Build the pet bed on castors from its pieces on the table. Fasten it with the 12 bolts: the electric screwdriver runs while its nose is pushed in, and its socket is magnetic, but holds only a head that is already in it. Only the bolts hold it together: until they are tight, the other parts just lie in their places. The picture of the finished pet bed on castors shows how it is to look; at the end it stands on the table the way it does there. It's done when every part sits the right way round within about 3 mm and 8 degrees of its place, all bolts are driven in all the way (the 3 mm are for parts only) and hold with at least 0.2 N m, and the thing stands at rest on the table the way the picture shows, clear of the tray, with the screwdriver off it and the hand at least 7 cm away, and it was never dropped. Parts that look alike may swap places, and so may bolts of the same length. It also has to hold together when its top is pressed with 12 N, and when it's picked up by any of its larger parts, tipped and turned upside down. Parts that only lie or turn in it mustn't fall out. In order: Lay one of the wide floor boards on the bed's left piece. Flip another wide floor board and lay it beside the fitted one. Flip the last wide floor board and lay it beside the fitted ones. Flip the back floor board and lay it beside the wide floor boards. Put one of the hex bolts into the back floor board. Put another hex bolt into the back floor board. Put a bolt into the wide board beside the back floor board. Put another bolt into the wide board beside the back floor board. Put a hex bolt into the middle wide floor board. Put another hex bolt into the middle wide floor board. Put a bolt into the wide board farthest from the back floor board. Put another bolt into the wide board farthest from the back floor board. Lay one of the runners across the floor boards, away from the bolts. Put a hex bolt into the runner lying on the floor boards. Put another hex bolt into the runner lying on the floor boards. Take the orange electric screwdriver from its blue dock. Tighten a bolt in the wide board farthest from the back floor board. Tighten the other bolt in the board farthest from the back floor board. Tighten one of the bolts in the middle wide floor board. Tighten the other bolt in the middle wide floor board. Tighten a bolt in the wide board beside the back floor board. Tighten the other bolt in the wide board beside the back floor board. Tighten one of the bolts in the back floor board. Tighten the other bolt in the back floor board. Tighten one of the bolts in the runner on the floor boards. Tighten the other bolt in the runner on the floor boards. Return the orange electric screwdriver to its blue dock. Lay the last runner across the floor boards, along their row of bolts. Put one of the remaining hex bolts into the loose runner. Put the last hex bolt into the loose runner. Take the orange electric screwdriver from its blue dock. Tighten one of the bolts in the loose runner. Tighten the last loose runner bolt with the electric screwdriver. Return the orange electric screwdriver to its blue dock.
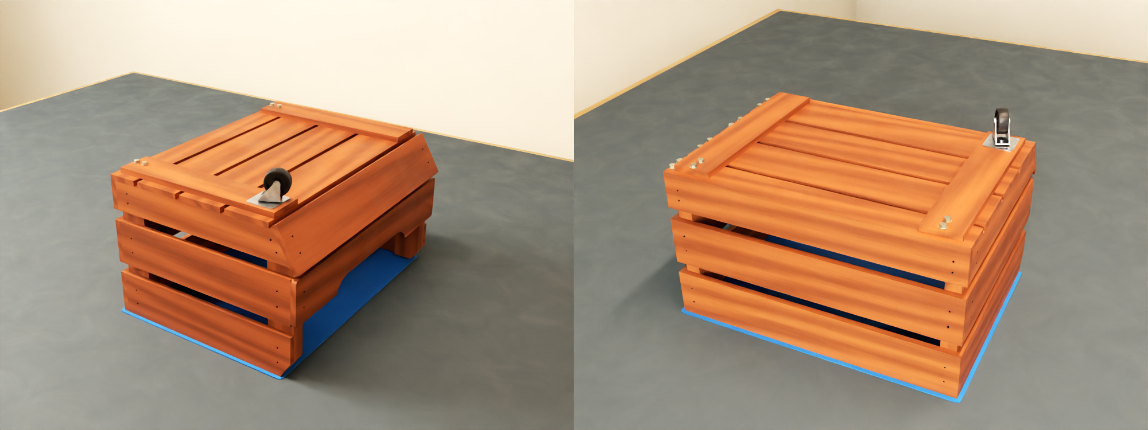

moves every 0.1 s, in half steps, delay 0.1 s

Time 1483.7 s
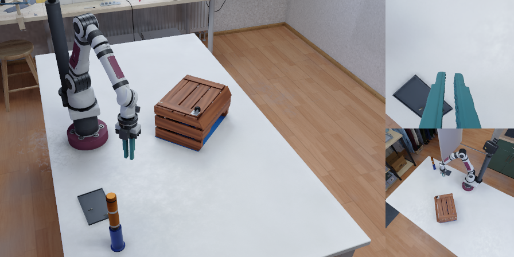C538 R446758533494600495593503463012

R432536422495532503500
R433540424494534501500
R433544426494536501500
R434546432496538502500
R439548441496538502500
